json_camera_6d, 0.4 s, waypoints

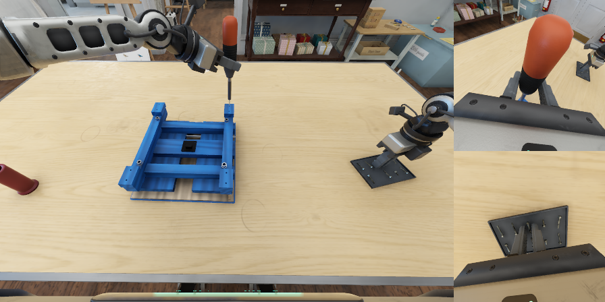R 466 36 532, 0 62 79, 97 -20 16, 12. L 13 -241 478, 75 -4 66, 50 68 -54, 36. Base. Head 0 52. Camera 457, 0 -61 -79
{"right": {"position": [0.466, 0.036, 0.532], "rotation": [-0.257, -0.762, 0.594, 0.966, -0.203, 0.158], "gripper": 0.012}, "left": {"position": [0.013, -0.241, 0.478], "rotation": [0.426, -0.733, -0.530, 0.500, 0.679, -0.537], "gripper": 0.036}, "base": [0.000, 0.000, 0.000], "head": [0.001, 0.909]}

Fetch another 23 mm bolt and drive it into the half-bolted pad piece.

{"right": {"position": [0.466, 0.037, 0.533], "rotation": [-0.257, -0.762, 0.594, 0.966, -0.203, 0.158], "gripper": 0.012}, "left": {"position": [0.012, -0.237, 0.481], "rotation": [0.425, -0.733, -0.531, 0.499, 0.679, -0.538], "gripper": 0.026}, "base": [0.000, 0.000, 0.000], "head": [0.001, 0.908]}
